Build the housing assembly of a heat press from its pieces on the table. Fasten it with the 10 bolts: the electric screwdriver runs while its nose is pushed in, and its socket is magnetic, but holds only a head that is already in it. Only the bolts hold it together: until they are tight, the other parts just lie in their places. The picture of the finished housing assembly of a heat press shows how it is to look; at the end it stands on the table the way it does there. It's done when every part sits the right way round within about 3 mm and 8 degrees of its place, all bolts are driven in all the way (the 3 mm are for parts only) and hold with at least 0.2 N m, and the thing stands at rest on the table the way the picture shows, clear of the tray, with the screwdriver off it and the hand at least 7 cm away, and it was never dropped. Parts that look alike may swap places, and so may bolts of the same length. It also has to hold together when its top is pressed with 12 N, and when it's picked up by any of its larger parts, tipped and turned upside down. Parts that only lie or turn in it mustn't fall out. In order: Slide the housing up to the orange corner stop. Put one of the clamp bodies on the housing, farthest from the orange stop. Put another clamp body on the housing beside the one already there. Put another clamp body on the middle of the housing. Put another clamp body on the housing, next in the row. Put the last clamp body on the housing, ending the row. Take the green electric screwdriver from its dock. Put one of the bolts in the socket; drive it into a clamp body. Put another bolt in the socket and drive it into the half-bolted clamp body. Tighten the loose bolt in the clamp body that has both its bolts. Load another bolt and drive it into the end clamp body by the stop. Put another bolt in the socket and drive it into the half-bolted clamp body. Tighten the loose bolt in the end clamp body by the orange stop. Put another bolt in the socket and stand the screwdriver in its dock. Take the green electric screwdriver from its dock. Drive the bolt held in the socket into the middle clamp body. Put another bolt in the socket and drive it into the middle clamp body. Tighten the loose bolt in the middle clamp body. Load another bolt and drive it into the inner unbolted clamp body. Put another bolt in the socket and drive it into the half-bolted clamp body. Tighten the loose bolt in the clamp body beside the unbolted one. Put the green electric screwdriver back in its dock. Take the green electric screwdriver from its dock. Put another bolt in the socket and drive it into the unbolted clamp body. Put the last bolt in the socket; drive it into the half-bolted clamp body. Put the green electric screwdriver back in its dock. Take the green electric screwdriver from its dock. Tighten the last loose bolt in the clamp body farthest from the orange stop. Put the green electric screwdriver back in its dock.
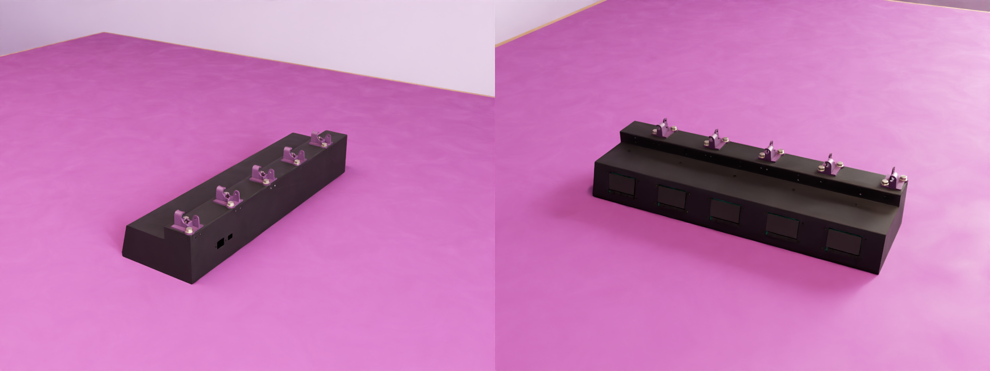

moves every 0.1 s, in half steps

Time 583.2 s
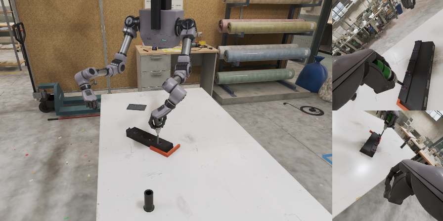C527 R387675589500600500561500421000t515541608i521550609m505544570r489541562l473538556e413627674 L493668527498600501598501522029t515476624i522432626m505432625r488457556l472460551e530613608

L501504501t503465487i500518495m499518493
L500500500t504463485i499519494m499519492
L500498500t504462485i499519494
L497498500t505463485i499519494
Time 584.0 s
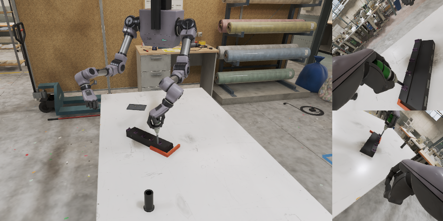C527 R387675589500600500561500421000t515541608i521550609m505544570r489541562l473538556e413627674 L491668528505600498597496522029t514476624i522432626m505432625r488457556l472460551e527614610

L472502513489500477500t504470490i500515496m499516494
L471504511489500477500t504471490i500515496m499515494
L471506511487500475500t503472491i500514496m499515494
L472510513487500475500i500514496m499514494
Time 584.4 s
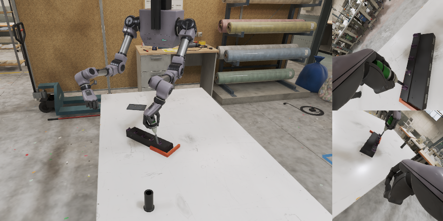C527 R387675589500600500561500421000t515541608i521550609m505544570r489541562l473538556e413627674 L486669530523597490595480523029t515476624i522432626m505432625r488457556l472460551e517616615

L477510514490500478500t503473491i500514496m499514494
L482508511493500483500i500514496m499514494
L489504506495500490500t503471491i500515496m499515494
L494498503t504467488i500517495m499517493
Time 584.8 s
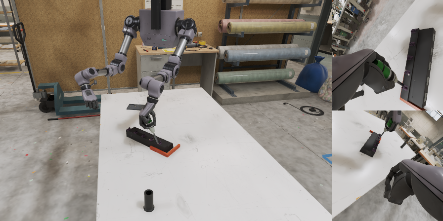C527 R387675589500600500561500421000t515541608i521550609m505544570r489541562l473538556e413627674 L482670532534593485592470525029t515476624i522431626m505432625r488457556l472460551e511616619

L497490500t504464486i499519494m499519492
L496480502t504465486i500519494
L494476503i500518494m499518492
L493480505i500518494m499518492
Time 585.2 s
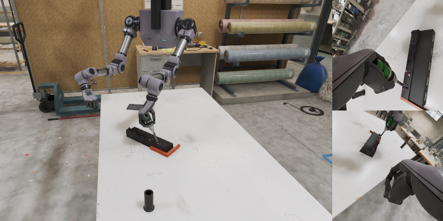C527 R387675589500600500561500421000t515541608i521550609m505544570r489541562l473538556e413627674 L482667533535592484592470525029t515475624i522431626m505432625r488457556l472460551e510616620

L494486503t504466487i500518494m499518492
Li500518494m499518492
Lt504467488i500518495m499518493
Lt503468488i500517495m499517493
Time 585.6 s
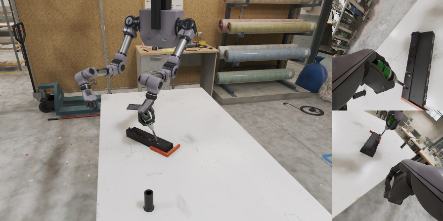C527 R387675589500600500561500421000t515541608i521550609m505544570r489541562l473538556e413627674 L481666534535592484592470525029t515475624i522431625m505432625r488457556l472460551e510616620

Lt503469489i500516495m499517493
Lt503470490i500516496m499516494
Lt503471490i500516495
Li500515496m499516494
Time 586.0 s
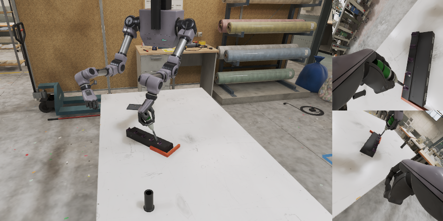C527 R387675589500600500561500421000t515541608i521550609m505544570r489541562l473538556e413627674 L481666534535592484592470525029t515475624i522431626m505432626r488457556l472460551e510616620

Lt503472491i500515496m499516494
Li500515496m499516494
Li500516496m499516494
Li500515496m499515494
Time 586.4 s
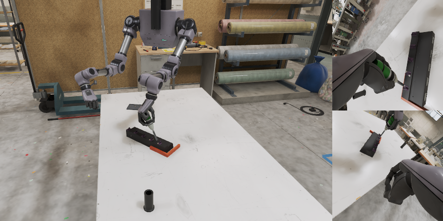C527 R387675589500600500561500421000t515541608i521550609m505544570r489541562l473538556e413627674 L481666533535592484592470525029t515476624i522431626m505432626r488457556l472460551e510616620

Li500515496m499515494
Lt503470490i500516495m499516493
Lt503469489i500517495m499517493
Li500517495m499517493
Lt504468489i500517495m499517493
